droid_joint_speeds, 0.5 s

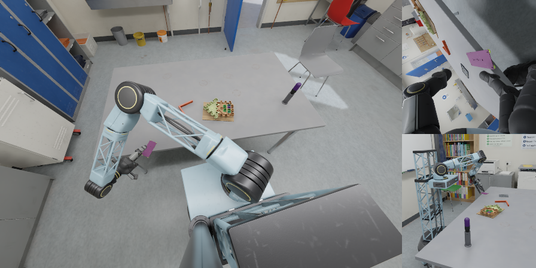R joints -37 76 53 102 -91 112 20, 409 473 68, 69 -55 -48, -3 63 -77, 63, tips 0 -52 176, 30 124 157, 0 34 178, -30 125 157. Torso joints 507. Base. Camera 3 187 880, 47 -13 -88, -26 -96 0

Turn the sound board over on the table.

[-0.57, 0.08, -0.59, -0.35, 0.24, 0.05, -0.50, 0.78, 0.000, 0.033, 0.000, 0.000, 0.000, 0.000, 0.000, -0.011, 0.000, 0.000, 0.000, 0.000, 0.006, 0.000, 0.000, 0.000]
